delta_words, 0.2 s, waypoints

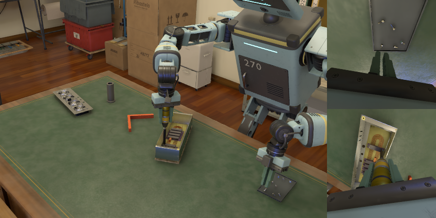R 23 767 1302, -1 100 0, -95 -1 -30, 33. L 400 875 1034, -17 96 -22, 61 -7 -79, 8. Base. Camera 918, 1 48 88, 100 -2 0

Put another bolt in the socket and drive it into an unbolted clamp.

R right 2 down 4 near 2 tipaway 0 close 32 L right 0 tipaway 0 open 10 B500500500
